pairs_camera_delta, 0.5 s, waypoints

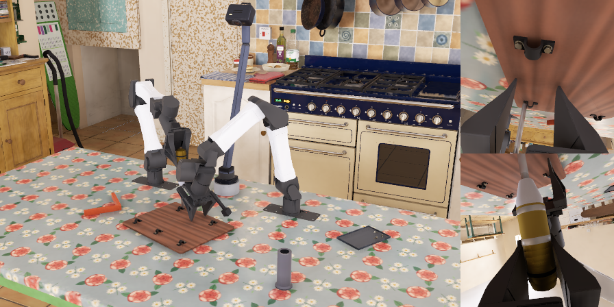R -170 36 1961, 38 72 -58, 90 -14 41, 36. L -109 213 1930, -31 69 66, -77 23 -60, 56. Camera 1600, -1 -95 -32

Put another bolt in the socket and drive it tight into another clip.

R: position x=+0 y=+0 z=+0 grip=-11 | L: position x=+0 y=+0 z=+0 grip=+1
